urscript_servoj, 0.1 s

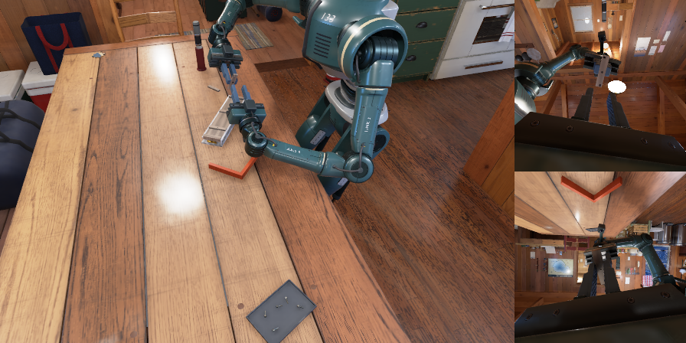R joints 81 55 -95 114 -34 32 90, 401 -29 253, -2 94 -35, -96 -12 -25, 13. L joints 11 28 -21 104 -44 61 78, 394 49 258, 2 -94 34, 96 11 25, 26. Torso joints 395. Base. Camera 584 992 822, -18 -70 -69, -97 26 0
servoj([1.4147, 0.9552, -1.6651, 1.9905, -0.6000, 0.5558, 1.5783]) # right
rq_move(224) # right
servoj([0.1842, 0.4829, -0.3738, 1.8169, -0.7595, 1.0635, 1.3631]) # left
rq_move(194) # left
set_torso([0.395])
set_base([0.000, 0.000, 0.0000])

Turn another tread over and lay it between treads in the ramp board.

servoj([1.5230, 0.9349, -1.7573, 1.9392, -0.7314, 0.6829, 1.6088]) # right
rq_move(233) # right
servoj([0.1887, 0.4749, -0.3599, 1.8285, -0.7731, 1.0646, 1.3900]) # left
